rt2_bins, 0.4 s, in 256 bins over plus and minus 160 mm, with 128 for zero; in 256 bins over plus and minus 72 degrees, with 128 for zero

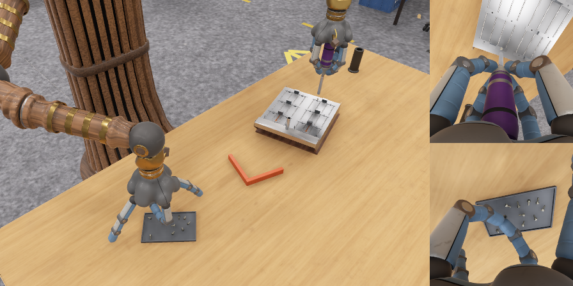R 709 -346 792, 0 0 -100, 99 -15 0, 0, tips 0 -8 162, 133 0 167, 0 7 162, -133 0 168. L 707 397 951, 3 -3 -100, -15 -99 2, 22, tips 0 21 177, 22 0 178, 0 -20 177, -19 0 178. Base. Camera 1260 -660 1630, -53 51 -68, 69 72 0

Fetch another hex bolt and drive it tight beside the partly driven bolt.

0 124 150 123 128 128 187 255 128 128 128 128 128 128 128 128 128 128 128 128 128 128 128 128 128 128 246 128 128 128 128 128 128 128 128 128 128 128 128 128 128 128
